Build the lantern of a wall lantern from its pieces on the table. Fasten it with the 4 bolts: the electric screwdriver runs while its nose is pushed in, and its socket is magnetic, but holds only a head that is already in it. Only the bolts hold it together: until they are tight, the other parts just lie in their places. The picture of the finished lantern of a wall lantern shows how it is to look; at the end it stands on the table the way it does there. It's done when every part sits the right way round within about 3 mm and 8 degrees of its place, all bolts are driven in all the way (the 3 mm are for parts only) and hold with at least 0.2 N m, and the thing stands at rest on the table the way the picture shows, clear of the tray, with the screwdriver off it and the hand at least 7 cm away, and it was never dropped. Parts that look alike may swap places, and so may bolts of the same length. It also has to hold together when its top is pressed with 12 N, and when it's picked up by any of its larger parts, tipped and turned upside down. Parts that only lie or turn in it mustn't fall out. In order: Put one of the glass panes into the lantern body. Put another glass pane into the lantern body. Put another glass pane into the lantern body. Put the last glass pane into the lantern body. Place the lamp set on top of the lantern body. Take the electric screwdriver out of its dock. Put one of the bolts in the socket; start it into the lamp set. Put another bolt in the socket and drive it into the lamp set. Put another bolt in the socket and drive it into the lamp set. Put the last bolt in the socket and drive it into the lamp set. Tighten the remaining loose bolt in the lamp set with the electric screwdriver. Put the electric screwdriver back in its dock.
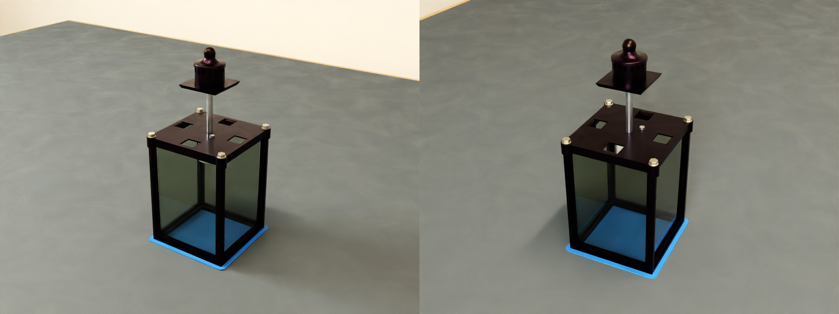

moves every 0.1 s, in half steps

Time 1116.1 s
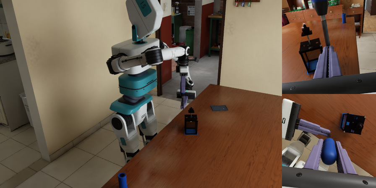C525 R560678638500600500491500400032e513601580 L560708639470520407405500531002e575664770

hold
hold
R499502498
R500498500
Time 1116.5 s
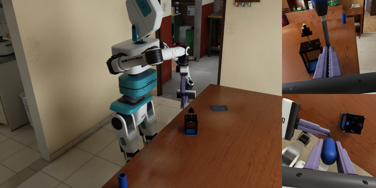C525 R560678638499600500491500400032e513601580 L560708639470519407405500531002e575664770

R500498500
hold
R498502501
hold
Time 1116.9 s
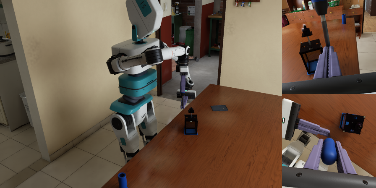C525 R560677638499600500491500400032e513601580 L560707639470519407405500531001e575664770

hold
R500502500
hold
hold
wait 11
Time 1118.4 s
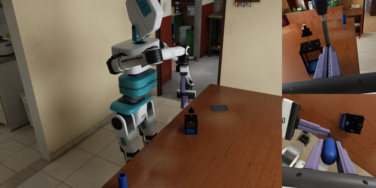C525 R560677638499600500491500400032e513601580 L560707639470519407405500531001e575664770

hold
hold
hold
hold
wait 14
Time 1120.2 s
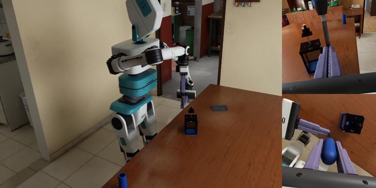C525 R560677638500600500491500400032e513601580 L560708639470519407405500531001e575664770

hold
hold
hold
hold
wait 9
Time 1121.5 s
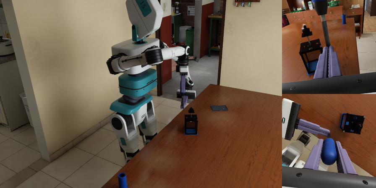C525 R560677638500600500491500400032e513601580 L560708639470519407405500531001e575664770

hold
hold
hold
hold
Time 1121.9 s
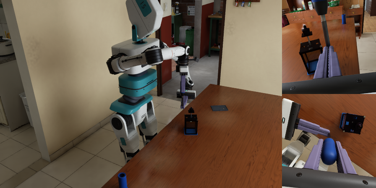C525 R560677638499600500491500400032e513601580 L560708639470519407405500531001e575664770

hold
hold
hold
hold
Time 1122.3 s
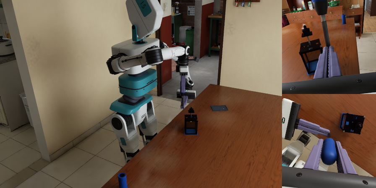C525 R560677638500600500491500400032e513601580 L560708639470519407405500531001e575664770

hold
hold
hold
hold
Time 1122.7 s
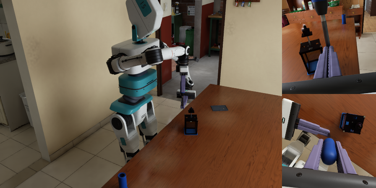C525 R560677638499600500491500400032e513601580 L560707639470519407405500531001e575664770

hold
hold
hold
hold
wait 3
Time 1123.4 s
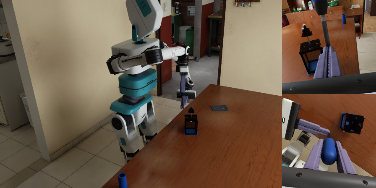C525 R560677638499600500491500400032e513601580 L560707639470519407405500531001e575664770

hold
hold
hold
hold
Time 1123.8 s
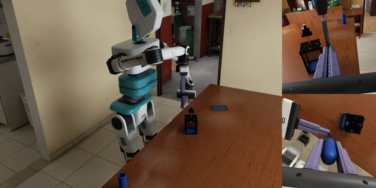C525 R560677638499600500491500400032e513601580 L560707639470519407405500531001e575664770

hold
hold
hold
hold
L500498500498500501515
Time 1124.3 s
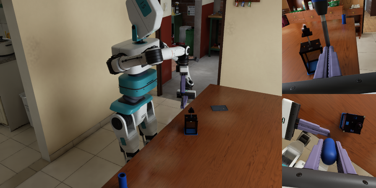C525 R560677638499600500491500400032e513601580 L560707639470519407405500531001e575664770

hold
hold
hold
hold
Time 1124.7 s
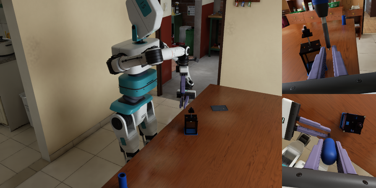C525 R560678638499600500491500400032e513601580 L560707639470518407405500531016e575664770

hold
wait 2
R500496500 L501500504
R500488500 L507498517
R500480500 L517494527501498502500
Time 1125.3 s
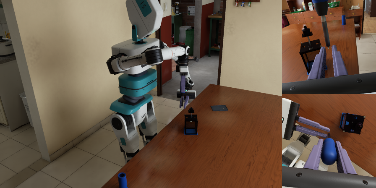C525 R560677638500600500491500400032e513600580 L560707641470518406405500531016e574664771

R502478499 L531496527505490507500
R505482494 L547498518508478514500
R512488486 L567502509510468522500
R522496480 L584506505513460530500
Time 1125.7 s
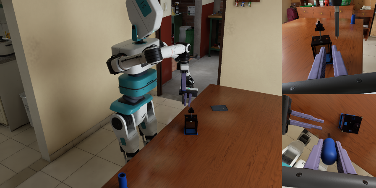C525 R562673636500600500491500400032e513599580 L571707645482521404402488516016e572660776

R533504470 L595510507515456536500
R543506460 L601512512516454537500
R550506453497500500500 L605516517516454537500
R550506453 L601518522516454537500
